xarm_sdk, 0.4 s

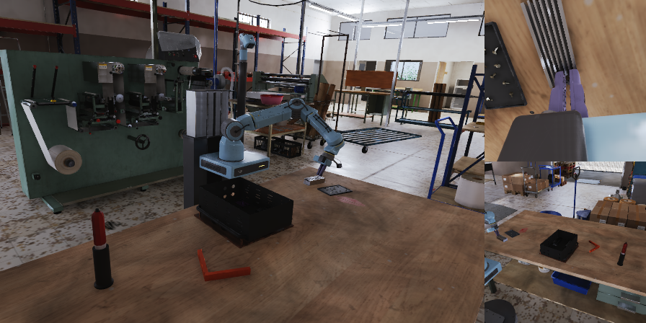R 525 229 44, -12 -41 -90, -96 29 0, 6. Base. Camera 1346 -1223 559, -67 69 -28, 71 71 4
arm.set_servo_cartesian([524.6, 229.2, 43.9, -179.9, -25.3, -106.9])
arm.set_gripper_position(69)
base.move(0.0, 0.0, 0.0)

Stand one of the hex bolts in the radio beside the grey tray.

arm.set_servo_cartesian([524.6, 230.4, 44.0, -179.9, -25.3, -106.7])
arm.set_gripper_position(118)
base.move(0.0, -0.2, 0.0)
